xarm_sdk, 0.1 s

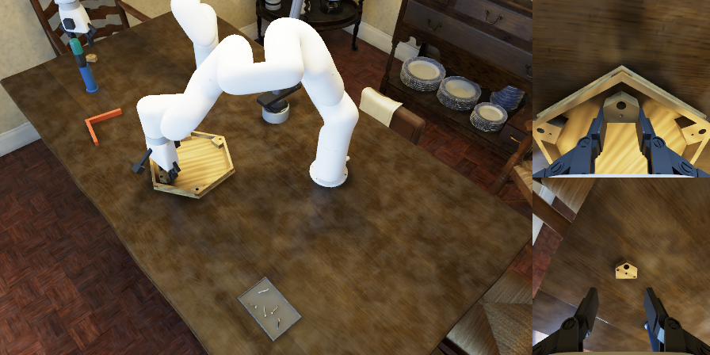R 367 -782 95, 1 1 -100, -64 77 0, 61. L 472 5 46, 0 0 -100, 8 -100 0, 39. Camera 828 887 1084, -42 -48 -77, -75 66 0
right.set_servo_cartesian([367.0, -782.1, 95.1, -180.0, 0.6, -140.4])
right.set_gripper_position(586)
left.set_servo_cartesian([471.6, 5.0, 45.8, -179.8, 0.1, 4.7])
left.set_gripper_position(377)

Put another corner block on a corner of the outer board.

left.set_servo_cartesian([481.4, 5.6, 41.8, -179.7, 0.1, 4.7])
left.set_gripper_position(270)
